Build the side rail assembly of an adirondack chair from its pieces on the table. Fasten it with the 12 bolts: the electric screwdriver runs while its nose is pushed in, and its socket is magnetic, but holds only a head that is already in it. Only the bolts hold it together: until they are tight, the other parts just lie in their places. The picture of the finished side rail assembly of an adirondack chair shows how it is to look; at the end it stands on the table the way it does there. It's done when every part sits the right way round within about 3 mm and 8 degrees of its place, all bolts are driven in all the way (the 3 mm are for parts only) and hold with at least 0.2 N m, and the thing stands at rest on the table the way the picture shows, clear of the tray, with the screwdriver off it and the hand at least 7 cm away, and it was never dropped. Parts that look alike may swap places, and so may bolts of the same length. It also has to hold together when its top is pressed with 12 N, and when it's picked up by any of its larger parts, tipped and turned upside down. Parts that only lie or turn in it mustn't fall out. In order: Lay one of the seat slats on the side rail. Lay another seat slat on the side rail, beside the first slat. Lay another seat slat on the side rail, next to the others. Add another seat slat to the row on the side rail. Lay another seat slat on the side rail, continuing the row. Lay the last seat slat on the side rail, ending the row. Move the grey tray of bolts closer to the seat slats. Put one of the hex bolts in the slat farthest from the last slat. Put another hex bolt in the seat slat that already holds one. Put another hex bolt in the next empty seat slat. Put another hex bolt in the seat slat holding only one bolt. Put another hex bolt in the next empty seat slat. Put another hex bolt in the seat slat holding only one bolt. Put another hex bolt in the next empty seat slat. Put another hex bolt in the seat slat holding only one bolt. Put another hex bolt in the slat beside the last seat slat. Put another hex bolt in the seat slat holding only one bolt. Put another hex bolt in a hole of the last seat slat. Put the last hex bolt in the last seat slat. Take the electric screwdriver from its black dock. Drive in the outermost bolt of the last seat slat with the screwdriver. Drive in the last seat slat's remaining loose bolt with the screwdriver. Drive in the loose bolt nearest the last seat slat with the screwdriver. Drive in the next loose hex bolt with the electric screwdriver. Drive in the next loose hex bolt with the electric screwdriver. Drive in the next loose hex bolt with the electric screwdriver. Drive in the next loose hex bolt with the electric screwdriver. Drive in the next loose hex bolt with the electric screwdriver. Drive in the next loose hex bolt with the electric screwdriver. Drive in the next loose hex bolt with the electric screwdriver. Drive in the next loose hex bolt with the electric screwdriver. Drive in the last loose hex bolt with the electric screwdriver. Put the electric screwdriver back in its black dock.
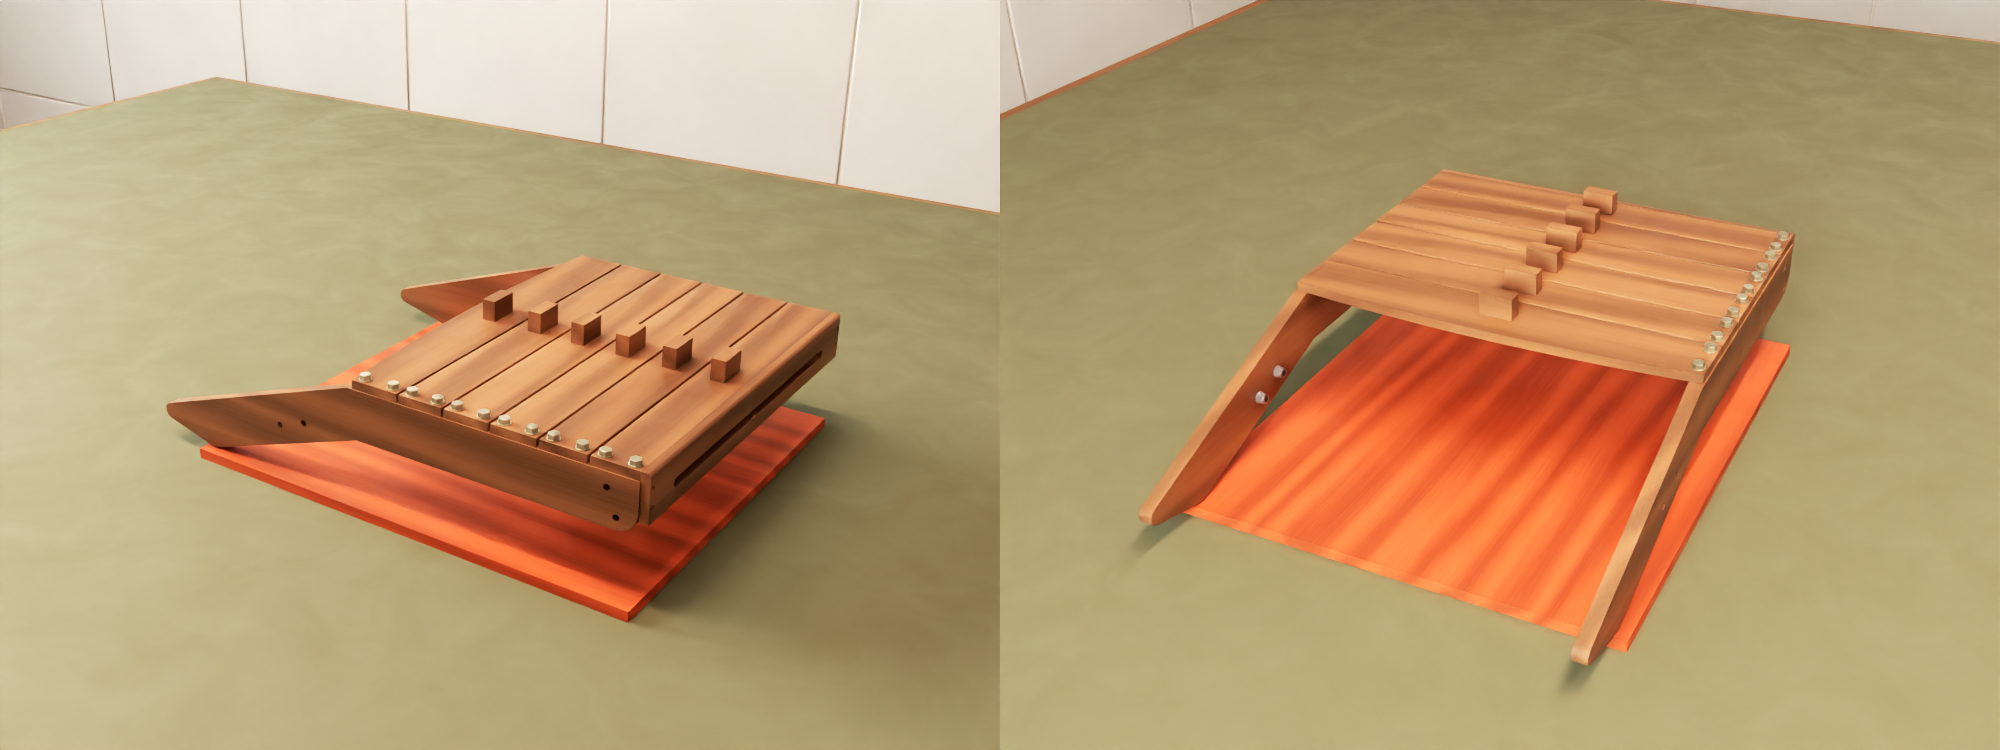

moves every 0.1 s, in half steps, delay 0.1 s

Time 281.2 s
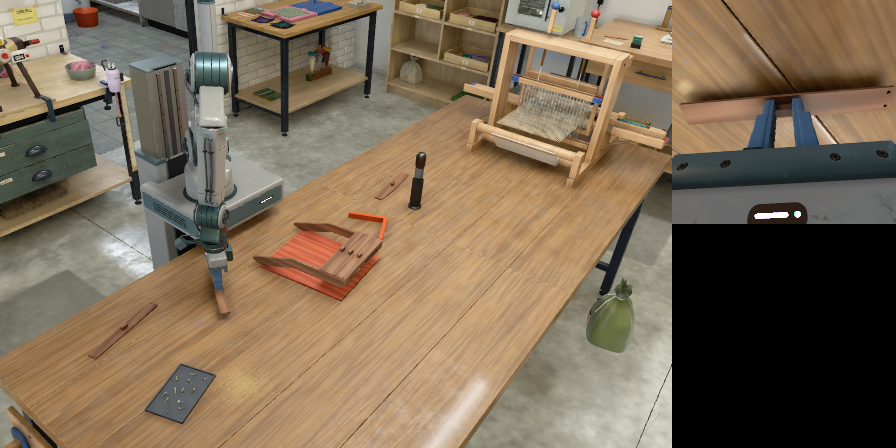C534 R427769573501600499467501594017e428626600

R527454511500470500500
R543454514500466500500
R551452517500462500500
R555452518500460500500
R556452520500460500500
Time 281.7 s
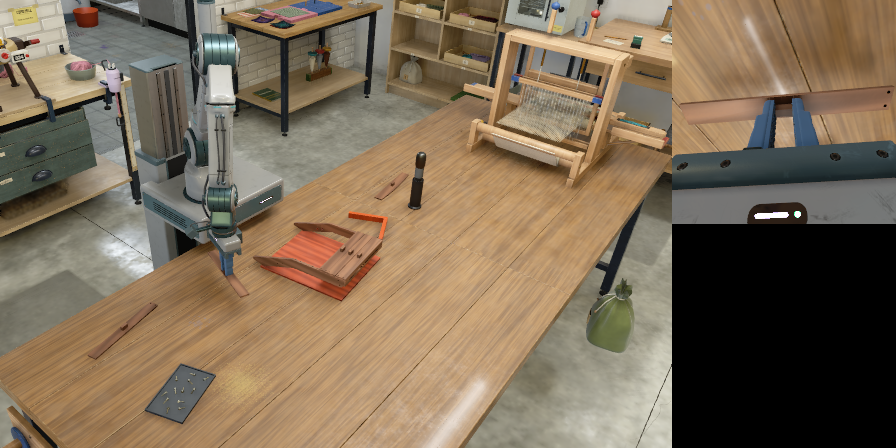C534 R435758576501600499444501583017e431619612

R556454520502462500500
R556456520502462500500
R555460518500460500500
R554464520500460500500
R552472519500460500500
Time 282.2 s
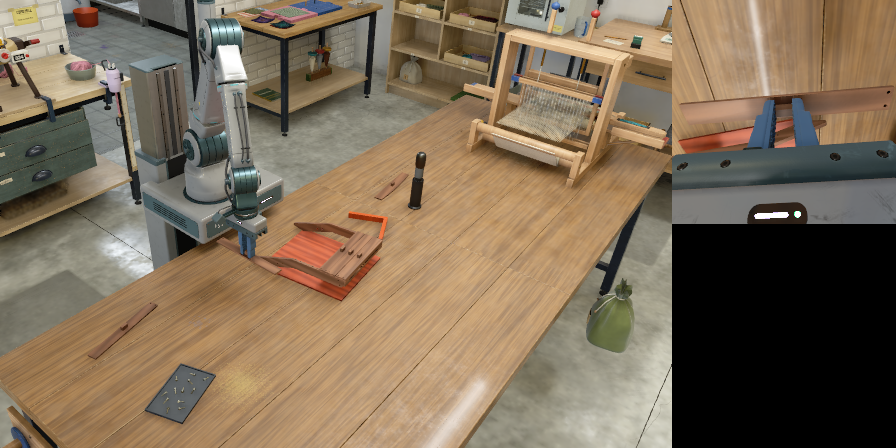C534 R449747581501600500419501559017e431614624

R550480519500460500500
R548488519500460500500
R548492519500462498500
R548498521502462498500
R546500523502460500500
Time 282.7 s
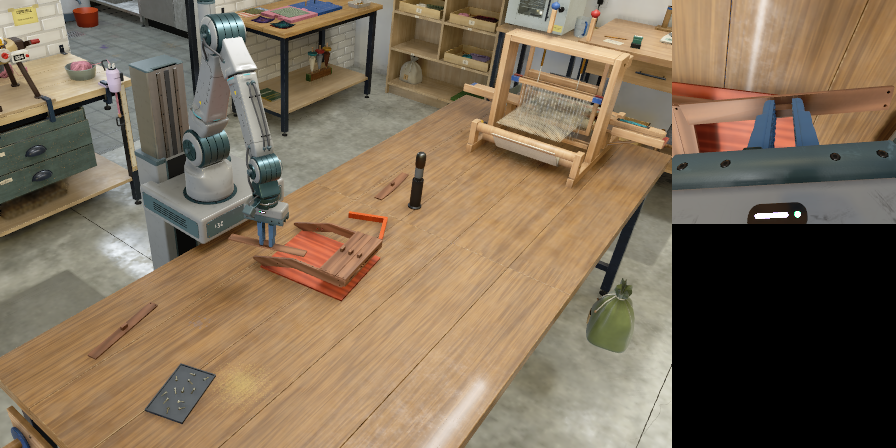C534 R461742586501600500404501528017e432613629

R548502521500460500500
R548500521500460500500
R546500521500462498500e511504493
R546500521500462498500
R546502521500460500500
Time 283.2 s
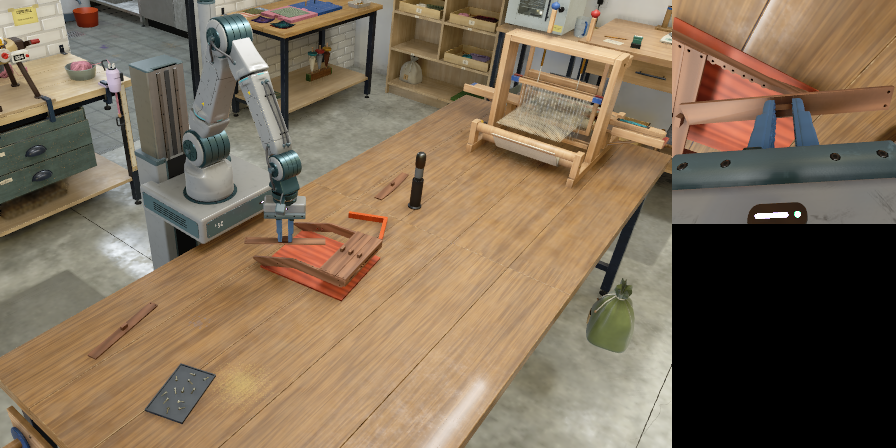C534 R473742591501600501400501494017e435614629

R548504521500460500500
R548506519500460500500
R546508519500462500500
R546508519500460500500
R548510519500460500500
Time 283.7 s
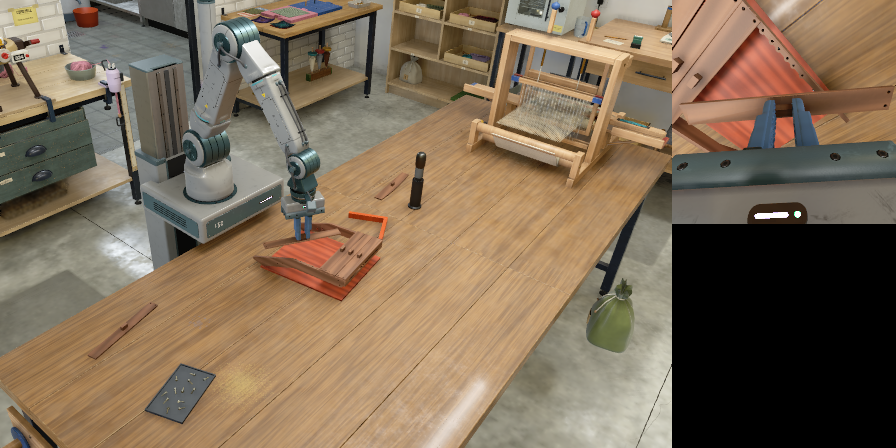C534 R485743596501600501408501460017e440616627

R548508519500460498500
R548510519500462498500
R546508519500462500500
R544510519500462500500
R543510516500466500500
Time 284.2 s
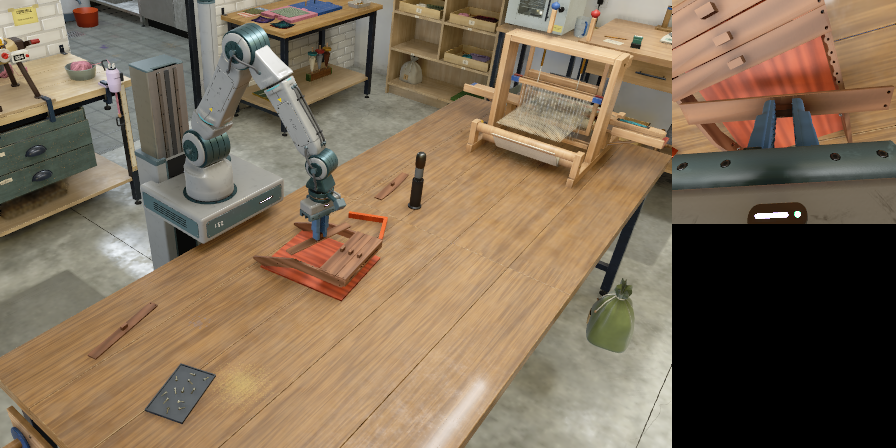C534 R497745601501600501427501431017e447619625

R537512514500470500500
R533518511500474500500
R525526509500480500500
R514530505500488500500
R504528502
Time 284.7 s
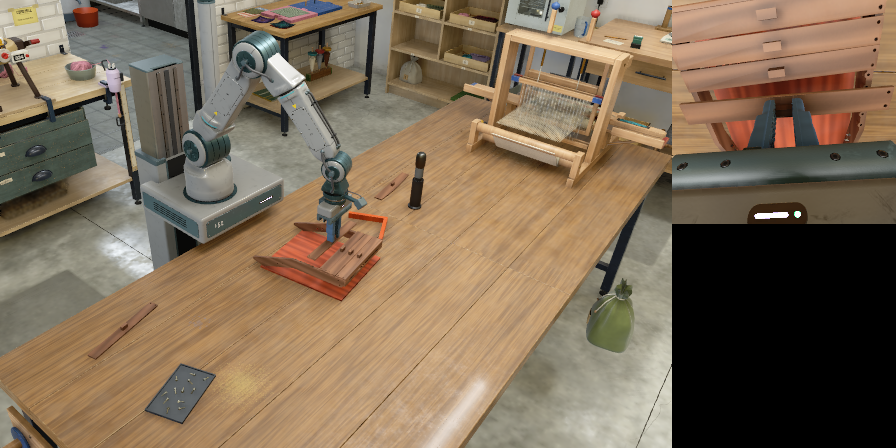C534 R507750604500600501448501415017e455625622

R500516502
R500506500
hold
hold
hold
hold
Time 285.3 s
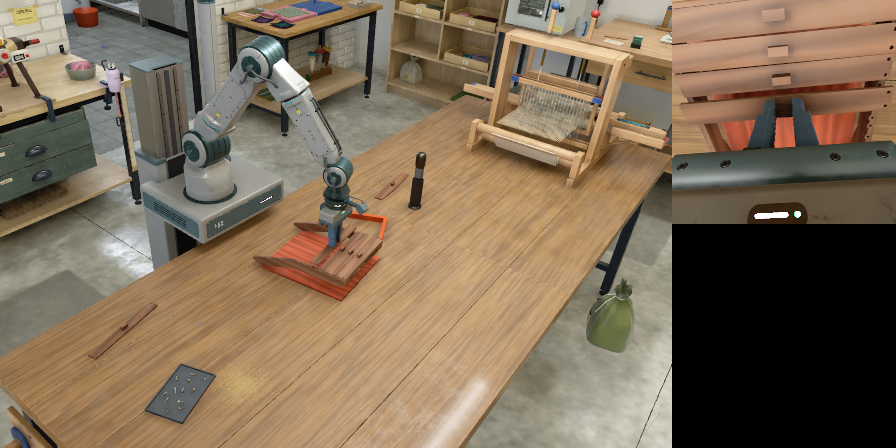C534 R507753604500600501448501414017e456626621

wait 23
R500502500
R500504500
R502508500
R502510500
R500510500
R500508500
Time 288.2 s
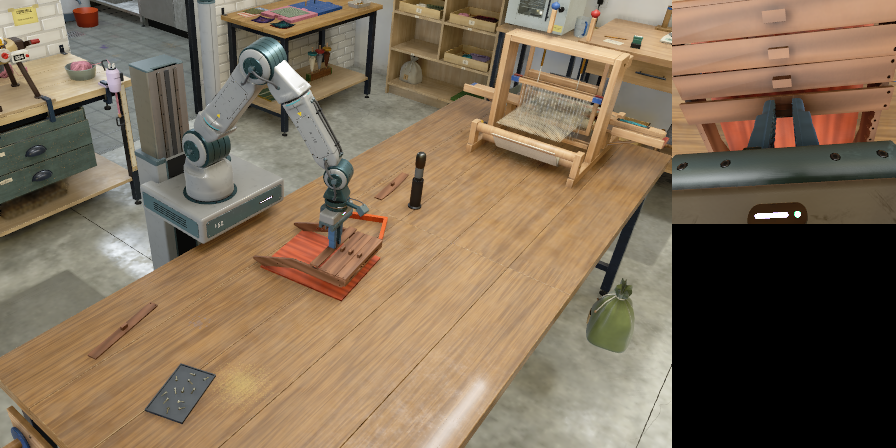C534 R507755604500600501449501414017e457627620

R500506498
R502504498
R502504498
hold
R500502500
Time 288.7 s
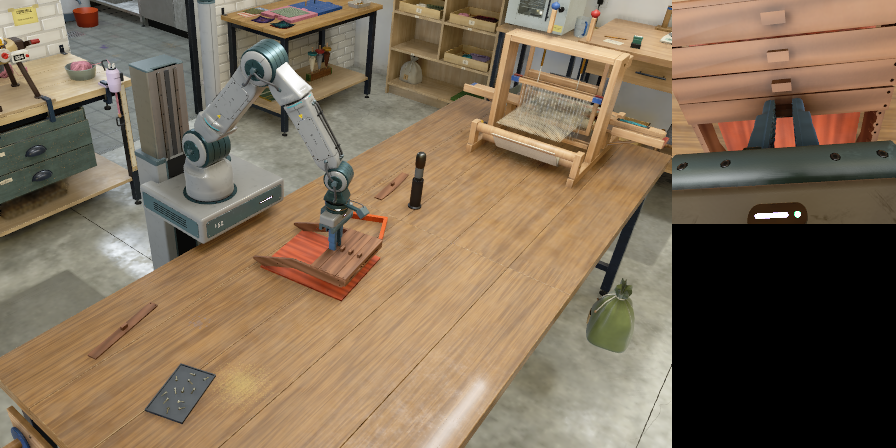C534 R507756604500600501449501414017e458627620

hold
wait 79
R500502500500500500519
hold
R500500500
R500490500
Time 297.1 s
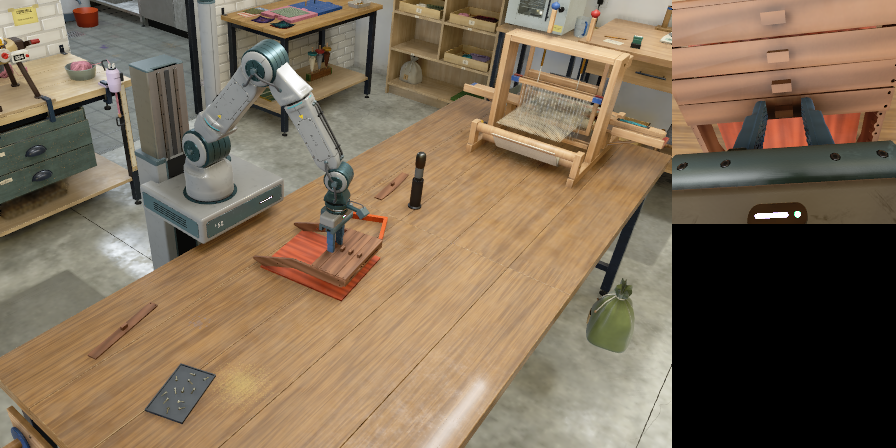C534 R507757604500600501449501414036e458627620

R498478500
R498470500500504500500
R498468500500512500500
R492472495500520500500
R483476490500528500500
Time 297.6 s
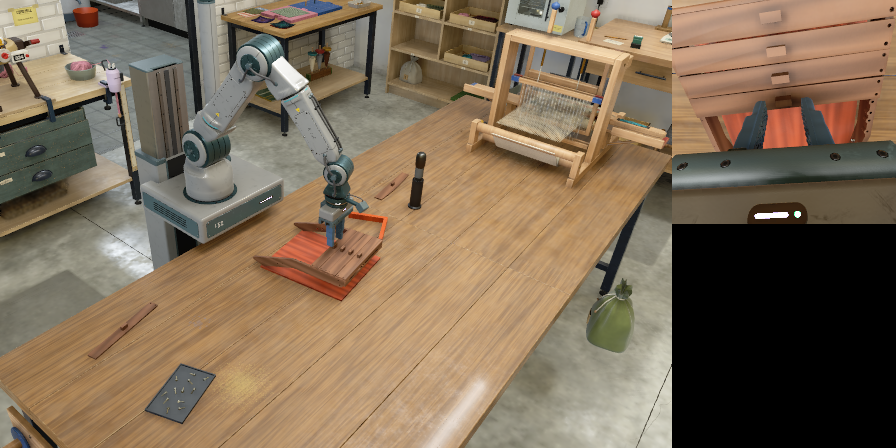C534 R507751604500600501444501417036e455625622

R466486480502532500500
R452494473500536500500
R443502468500540500500
R439504470500540500500
R437506468500540500500
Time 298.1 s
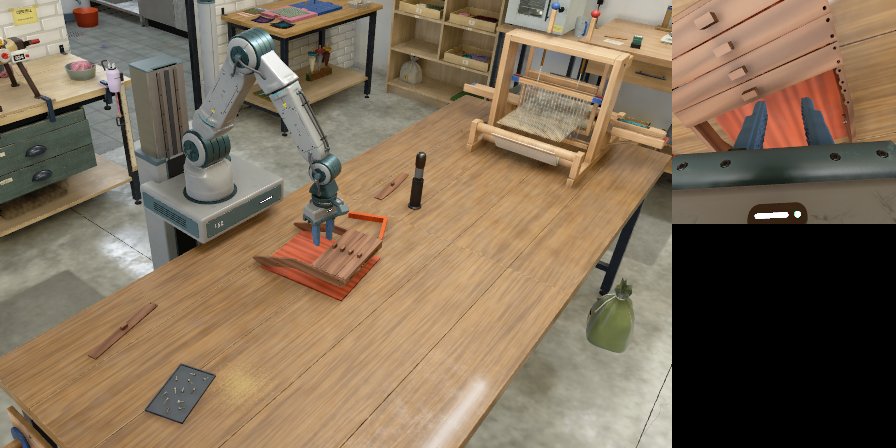C534 R497748598501600501422501438036e450621623

R437508466500540500500
R435508465500540500500
R435508465500540500500
R435508465500540500500
R437508466500540500500
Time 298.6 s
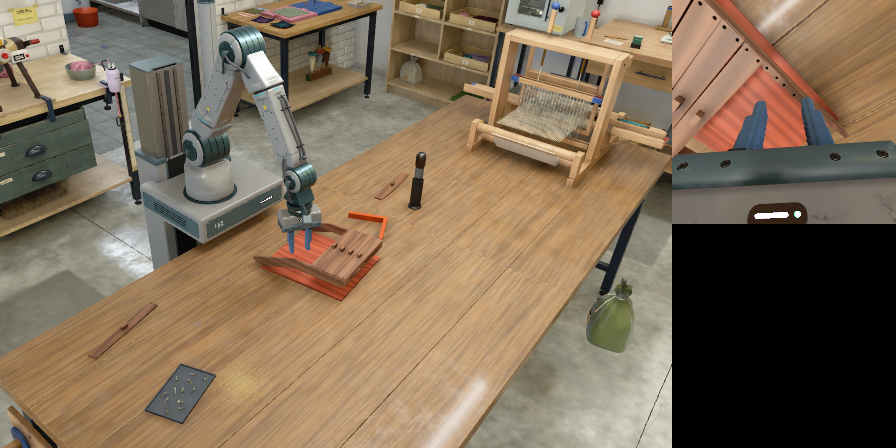C534 R479751589501600501404501472036e443619621

R437508466500540500500
R437508466500540502500
R437508466500540502500
R437506466500538500500
R435506465500540500500
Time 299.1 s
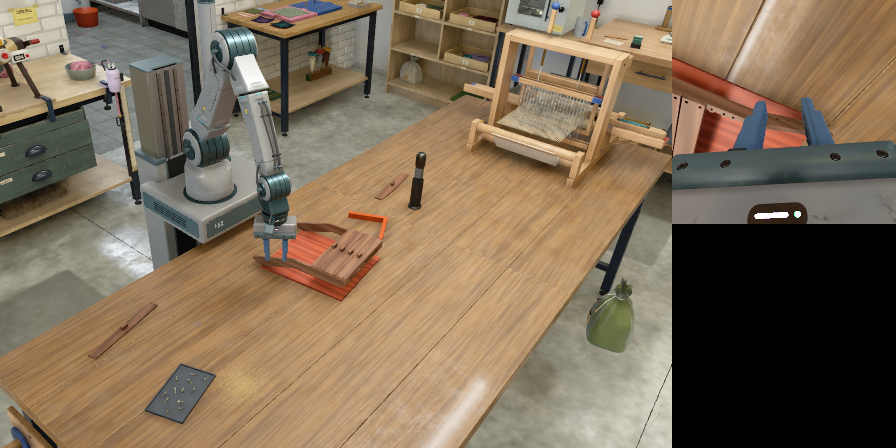C534 R463753580501600501400501507036e438619617

R435506465500540500500
R437508466500540502500
R437508466500538500500
R437508466498540500500e476504478
R437508468498540500500
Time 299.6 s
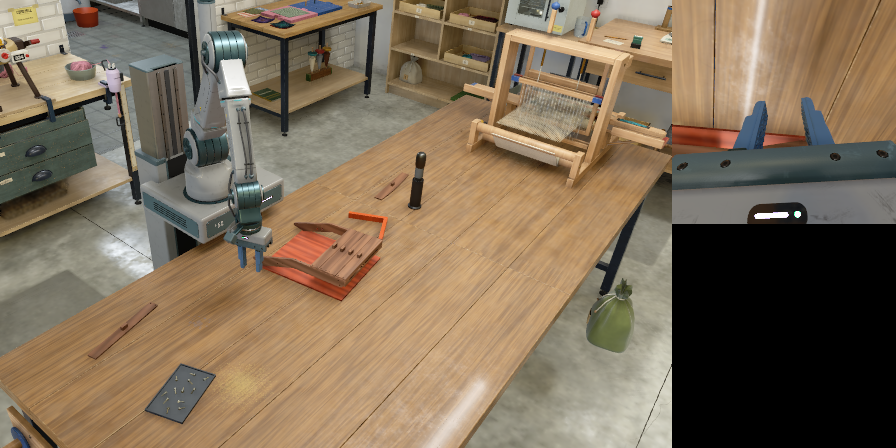C534 R448754572502600500407501537036e434619613

R437508468500540502500
R437508466500540502500
R437508466500540500500
R437506466500540500500
R437506468500540500500
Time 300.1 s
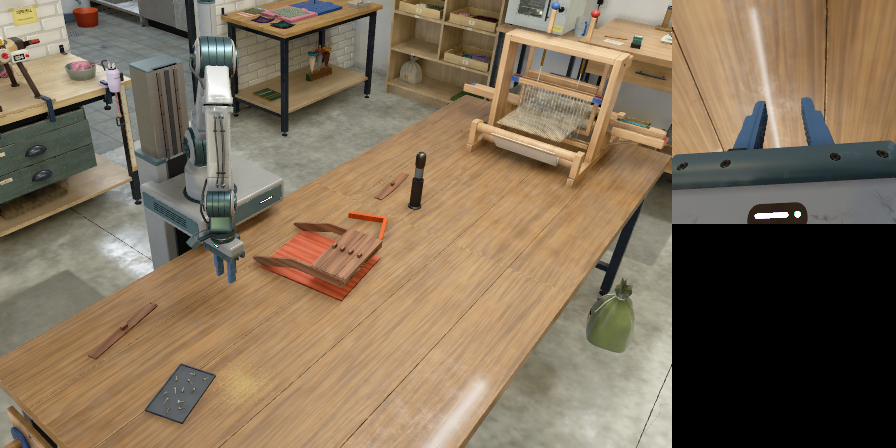C534 R433756564501600500426501567036e429621607

R437506466500538500500
R435508465500538500500
R435508465500540500500
R437508468500540502500
R435508467500540502500
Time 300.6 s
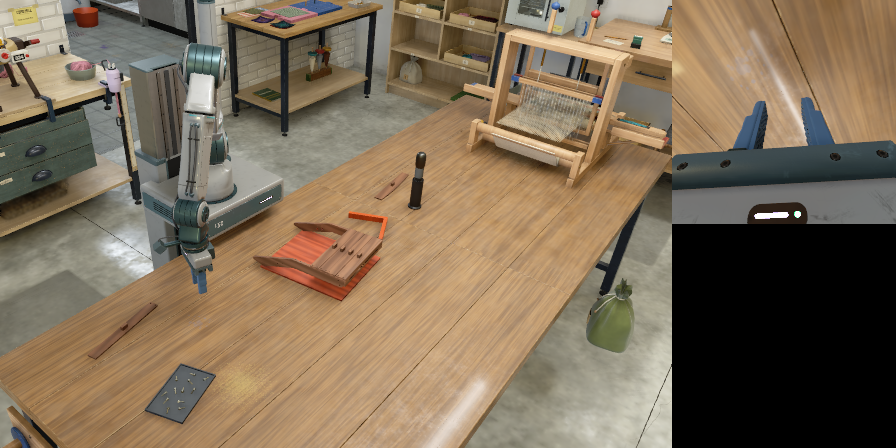C534 R415758555501600500456501590036e423625599

R435508465500540500500
R435508465500540500500
R437508468500540500500
R437508468498540502500
R439506466498540500500
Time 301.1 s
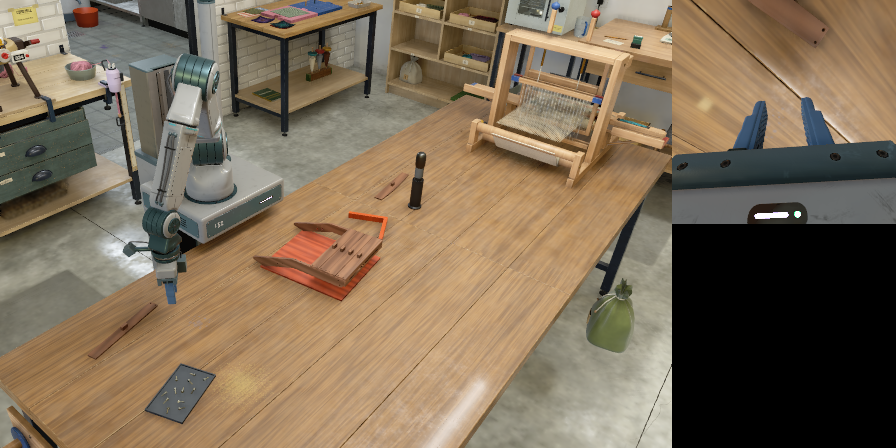C534 R399760546501600499490501599036e419630592

R437508466500540500500
R437508466500538500500
R437508466500538502500
R441506468500538500500
R443506470500536500500
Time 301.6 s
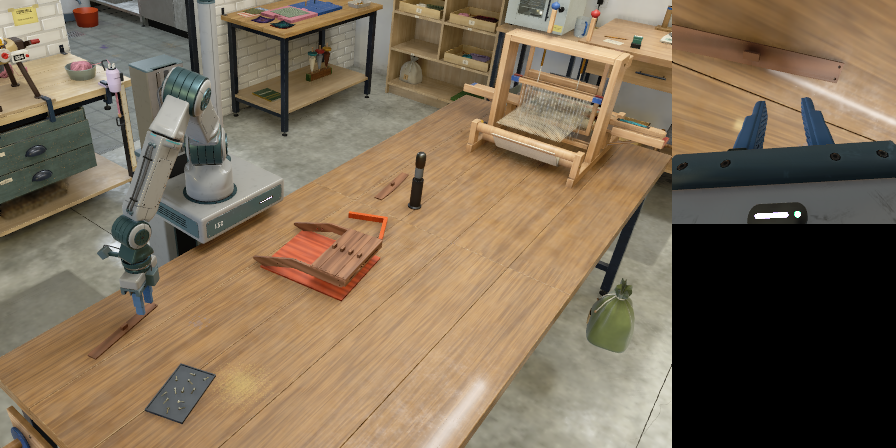C534 R385762538500600499520501598036e415635586

R448510473500532500500
R456514476500528500500
R468520481498520502500
R481528490498512502500e482522482
R492526495500506500500
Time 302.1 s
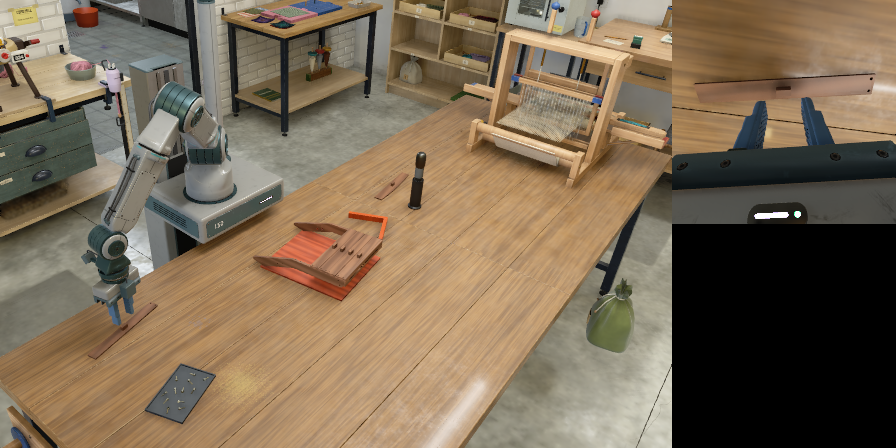C534 R374766532500600499544501590036e411643579

R496514500
hold
hold
hold
hold
hold
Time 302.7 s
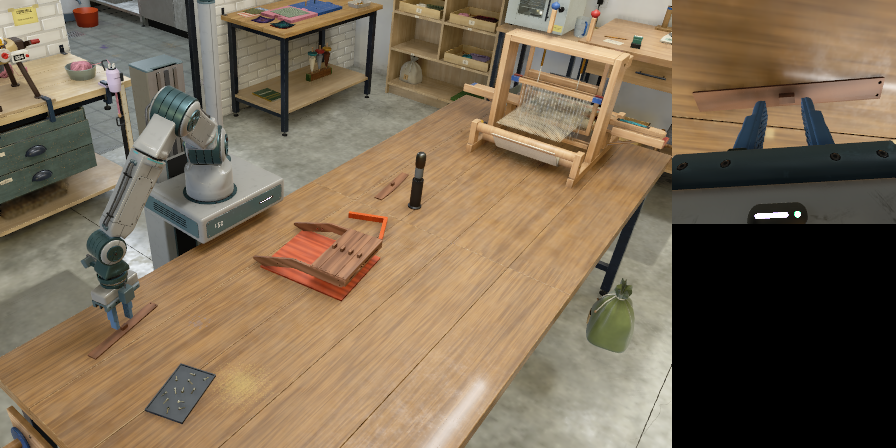C534 R374768532500600499545501589036e409644578

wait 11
R500508500
R500520504
R499530506
R499528506
R500518504
R502508502
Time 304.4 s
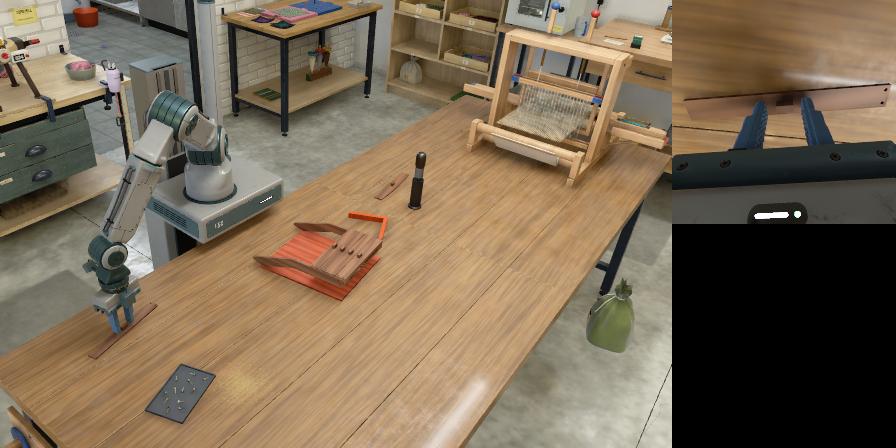C534 R373773533500600499545501589036e408647576

hold
hold
R500500500500500500464
hold
hold
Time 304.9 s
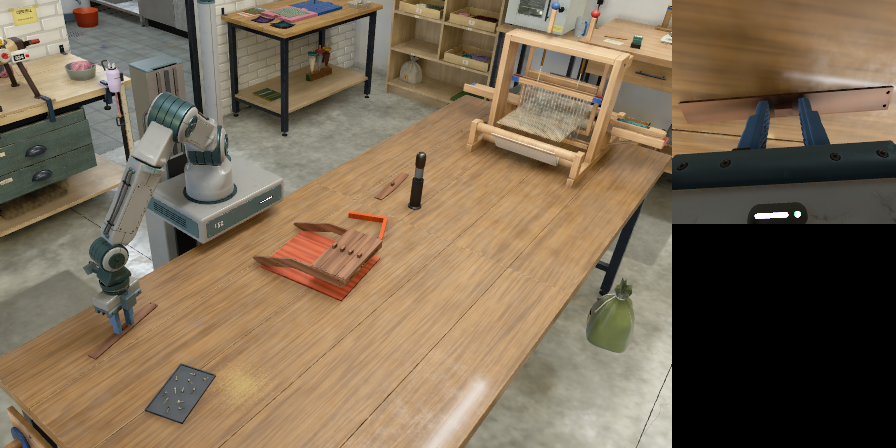C534 R374774533500600499545501589017e408647576

hold
R500498500
R500492500
R500486500
R500482502
R500484502
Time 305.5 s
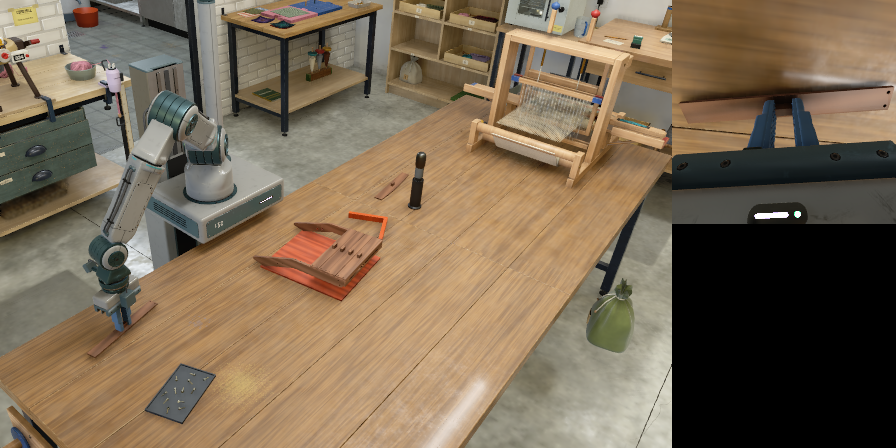C534 R373772533500600499545501589017e408647576

R500490500
hold
hold
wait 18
R500496500
R500486500500492500500
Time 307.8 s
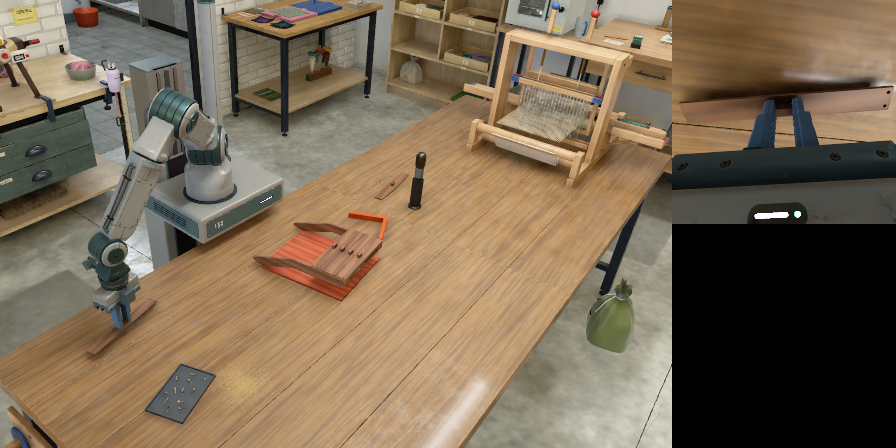C534 R373771533500600499545501589017e409645577

R504470502500484500500
R517456510500476500500
R532446519500470500500
R549442529500464500500
R563438536500460500500
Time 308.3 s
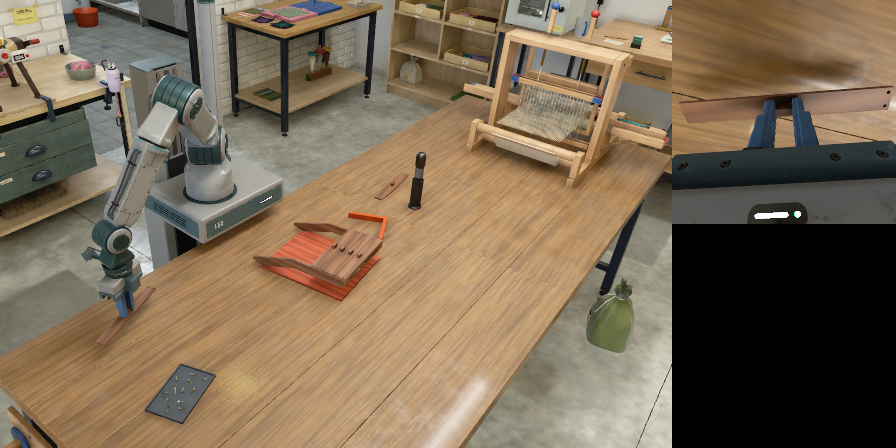C534 R379760536500600499524501597017e412636585

R570438541500460500500
R572438543502460500500
R570444543502460500500
R568452541502458500500
R566466539500460498500
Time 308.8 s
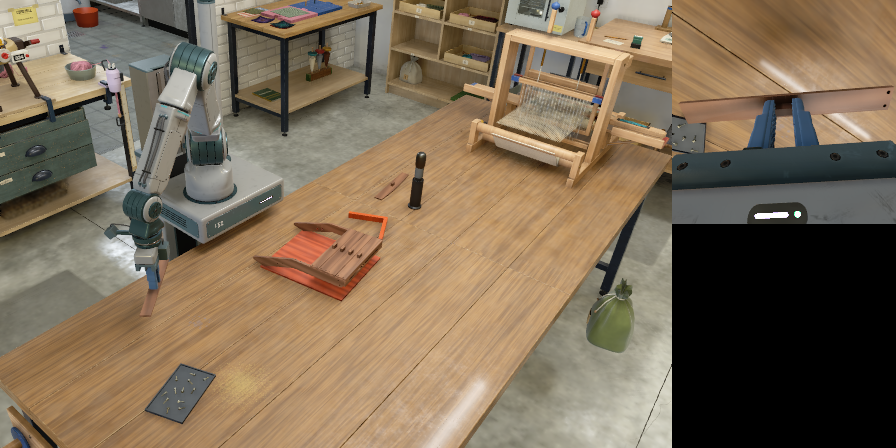C534 R397745547500600499489501599017e418622602

R565476537500460498500
R563488536500460500500
R561494534500458500500
R561498534502460500500
R559500534502460500500
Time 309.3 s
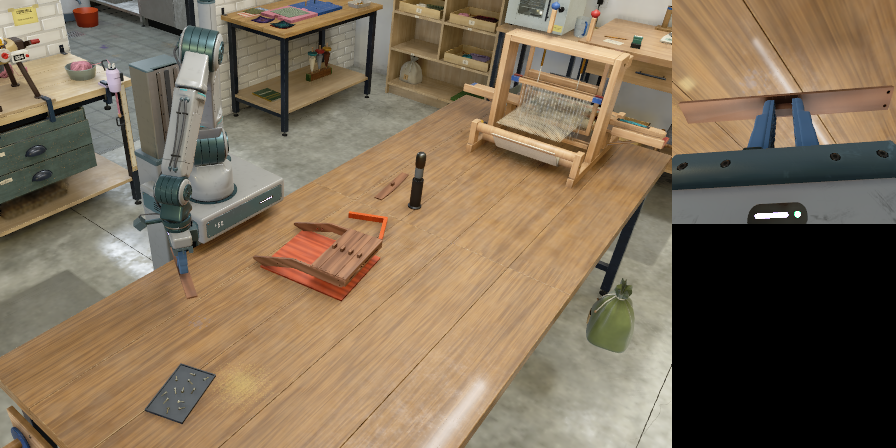C534 R411742555501600499458501591017e420618611

R561500534500460500500
R559500534500460498500
R559500534500460498500
R559500534500460498500
R561500534500460500500
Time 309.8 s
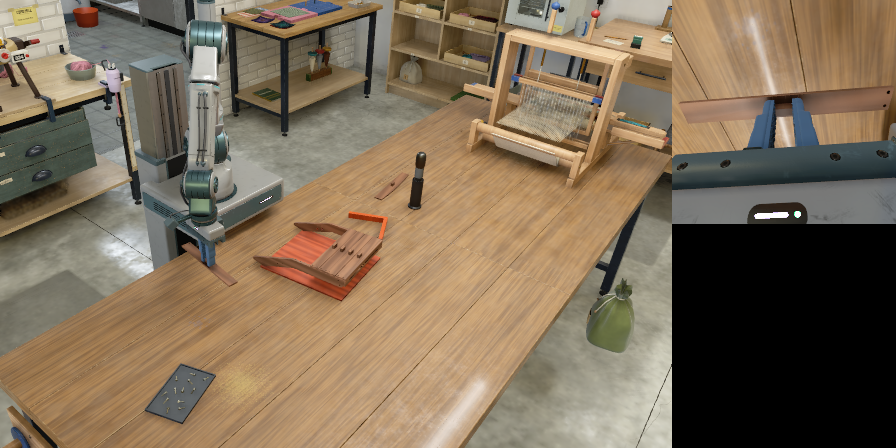C534 R425742564501600499429501570017e423615617

R559500534500460500500
R559500532502460500500
R559498532502458500500
R559498534500460500500
R559498536500460498500
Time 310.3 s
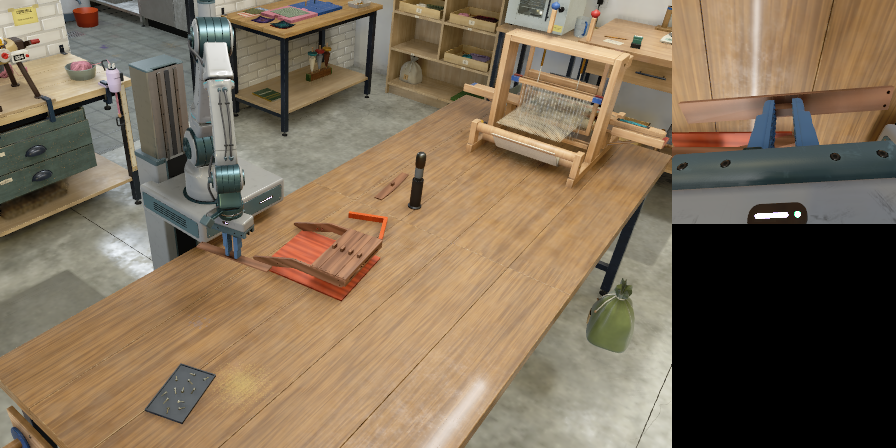C534 R442742573501600500408501538017e426613623

R559500536500460498500
R557500534500460500500
R559502536500460500500
R559500536500458500500
R557500534502460498500
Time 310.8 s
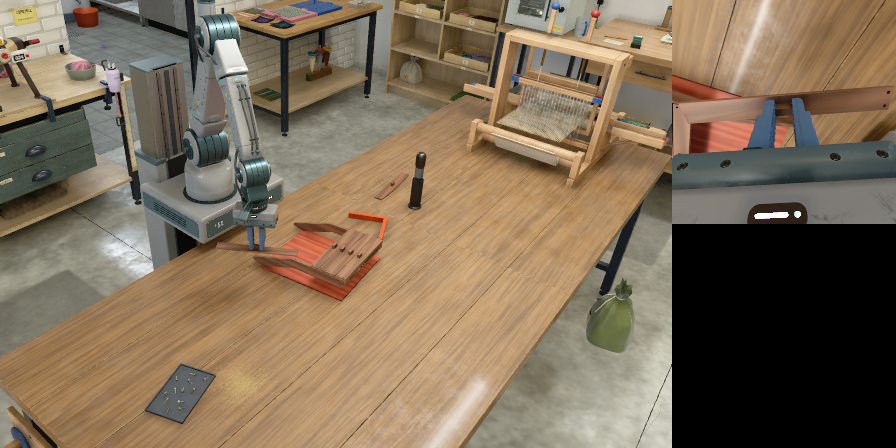C534 R455742581501600500400501507017e429613626

R557500534502460498500
R559500534500460500500
R561500534500458500500
R559502534500460500500
R557504534500460500500
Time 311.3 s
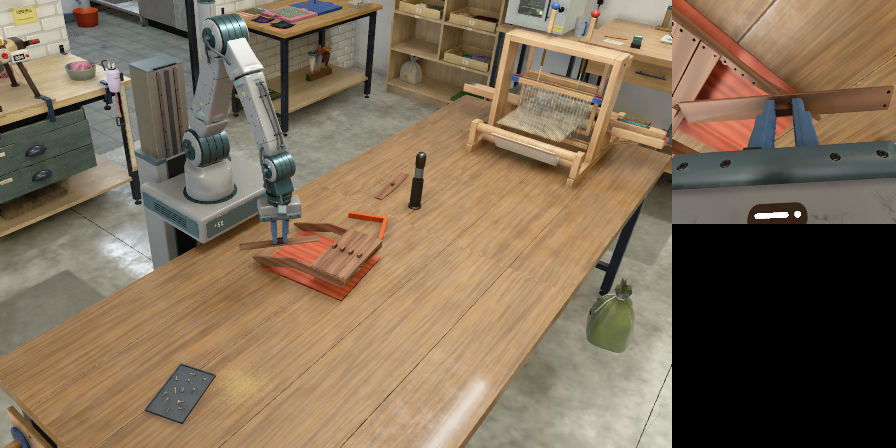C534 R470742590501600501404501471017e433614627

R559504534500460498500
R561506534500460498500
R559510534500460500500
R559510534500460500500
R557512534500460500500
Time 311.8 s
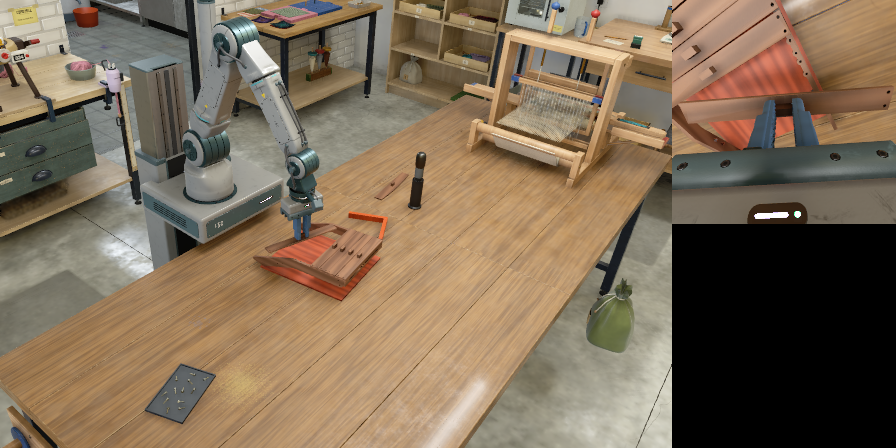C534 R485744598500600501420501440017e439616627

R555512532500460500500
R551514531500464500500
R547514529500468500500
R538522524502474500500
R530526517502478498500e526520481
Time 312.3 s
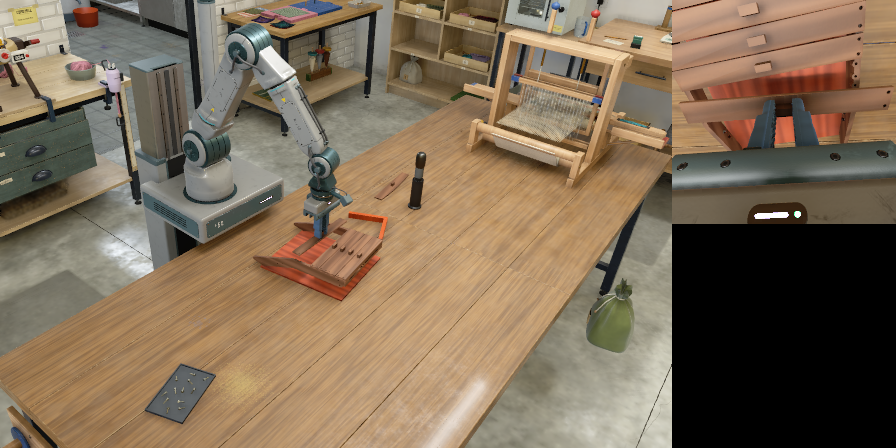C534 R498747606499600501443501418017e448619626

R517532510500488498500
R506528503
R500518500
R500506500500500500500
R500500498
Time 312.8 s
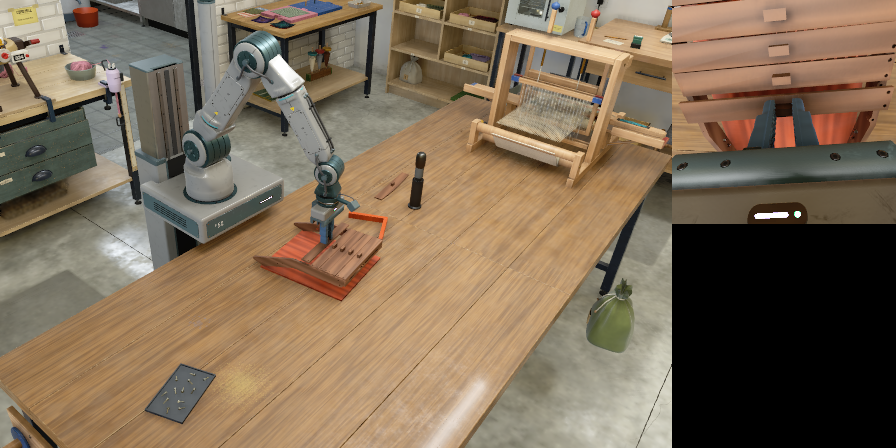C534 R501754608500600502449501414017e453623623

hold
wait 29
R500502500
R500506500500498500500
R500508502
R500508502
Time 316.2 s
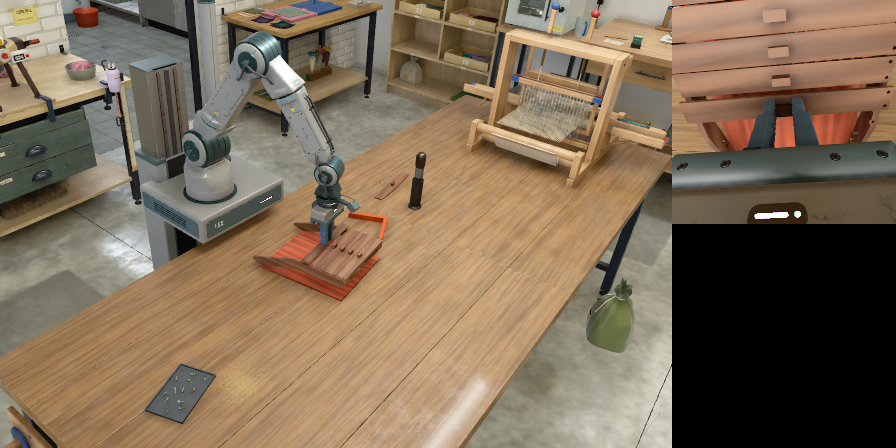C534 R501754608500600502450501414017e454624622

R500508502
R500506500
R500504500
R500502498
R500504498
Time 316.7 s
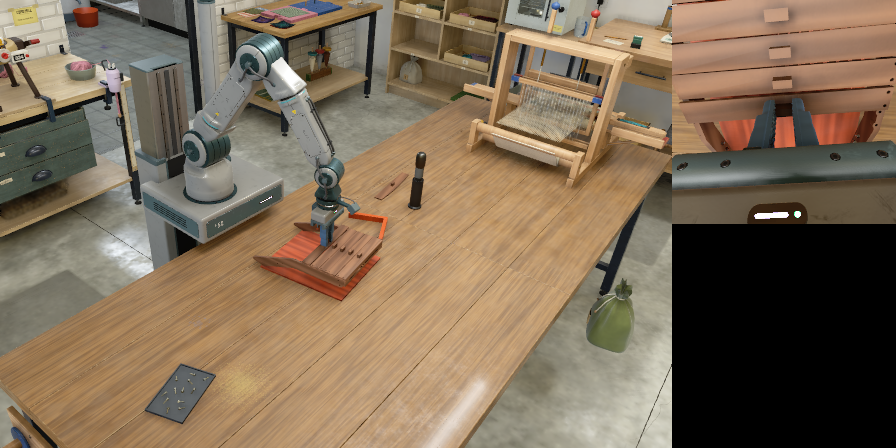C534 R501756608500600502450501414017e455624622

hold
R500502500
hold
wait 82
R500500500500500500519
hold
